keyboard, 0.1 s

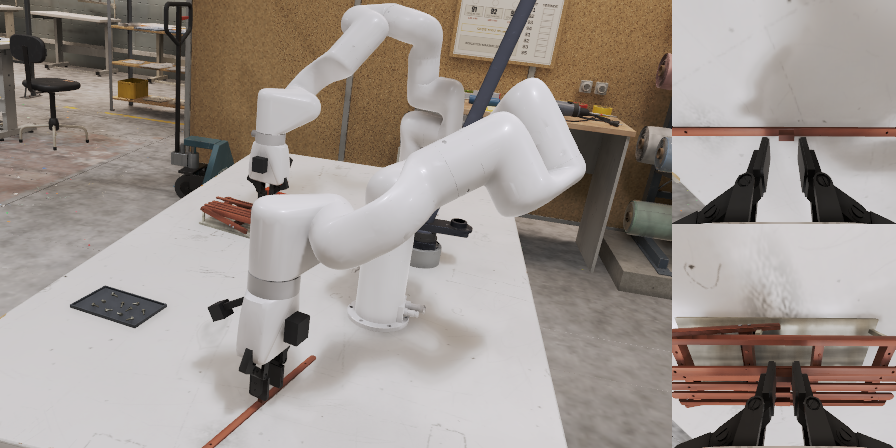R -130 509 1521, 0 100 0, 91 0 -42, 17. L -49 544 784, 0 100 0, 48 0 88, 30. Camera 593, 4 35 94, 99 -10 0

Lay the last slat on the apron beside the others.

R> x8
